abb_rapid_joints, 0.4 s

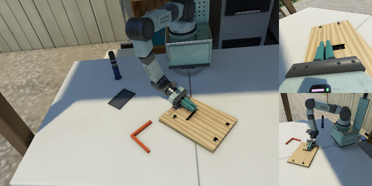R joints 32 74 7 120 104 67 -15, 423 1 811, 58 74 -33, 79 -61 0, 8. Camera 1205 -51 1654, -72 -19 -67, -10 98 -16
MoveAbsJ [31.8,73.7,6.9,119.9,104.3,66.7,-15.5], vmax, fine, tool0;
g_MoveTo 8.3;

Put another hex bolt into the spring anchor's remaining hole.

MoveAbsJ [32.8,66.3,4.8,123.8,100.3,65.0,-11.4], vmax, fine, tool0;
g_MoveTo 28.3;
